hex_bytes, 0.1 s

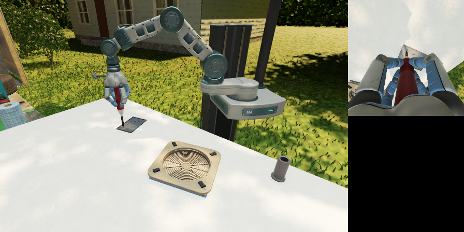R -277 373 856, 0 100 -1, 72 0 69, 27, tips 0 -21 156, 24 0 157, 0 26 156, -23 0 157. Base. Camera 523, 0 47 88, 100 0 0

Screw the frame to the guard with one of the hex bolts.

8017FD816800800800EBC800800800800800800800800800800800800800800800
